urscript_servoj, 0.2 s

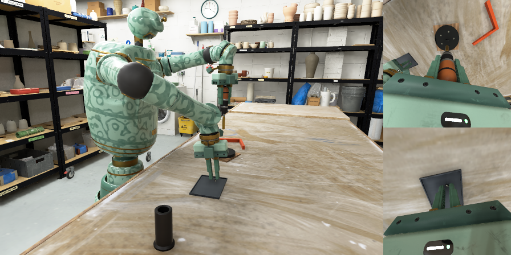R joints 96 56 -114 112 -132 73 -44, 467 -282 26, 13 -1 -99, 99 -7 13, 11. L joints 115 12 -95 90 138 -107 66, 479 2 250, 0 0 -100, 71 71 0, 32. Torso joints 266. Base. Camera 535 -1092 385, -18 96 -23, 98 18 0
servoj([1.6754, 0.9853, -1.9812, 1.9495, -2.3019, 1.2828, -0.7682]) # right
rq_move(229) # right
servoj([2.0154, 0.2083, -1.6603, 1.5746, 2.4160, -1.8601, 1.1553]) # left
rq_move(181) # left
set_torso([0.266])
set_base([0.000, 0.000, 0.0000])

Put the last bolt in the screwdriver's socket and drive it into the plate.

servoj([1.7194, 0.9717, -1.9963, 1.8942, -2.1767, 1.3033, -1.0247]) # right
servoj([2.0165, 0.2086, -1.6599, 1.5740, 2.4181, -1.8612, 1.1551]) # left
rq_move(204) # left
